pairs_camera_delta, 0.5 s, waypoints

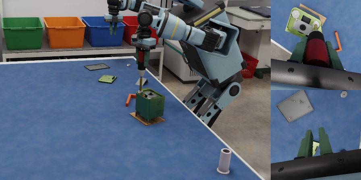R -145 -370 2426, -6 92 38, 95 -7 31, 14. L 31 -127 1737, -5 93 36, -74 -28 61, 37. Base. Camera 807, 5 -93 -37

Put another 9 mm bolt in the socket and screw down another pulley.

R: position x=+0 y=+0 z=+0 | L: position x=+0 y=+6 z=+2 rotation rx=+0.3 ry=+0.0 rz=-0.1 grip=-37 | base forward=+0 left=+0 turn_left=+0.0
